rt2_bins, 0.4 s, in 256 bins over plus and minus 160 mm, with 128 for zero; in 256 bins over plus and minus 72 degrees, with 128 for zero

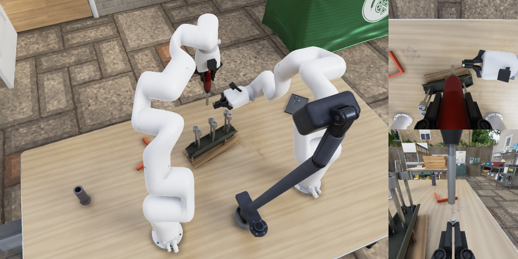R 525 -90 140, 1 99 -11, 100 -1 0, 3. L 523 -31 348, -1 -1 -100, 0 -100 1, 34. Camera -383 346 1256, 57 -19 -80, -35 -94 -2

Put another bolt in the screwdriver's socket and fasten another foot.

0 132 156 122 137 127 130 247 128 128 128 128 128 128 255
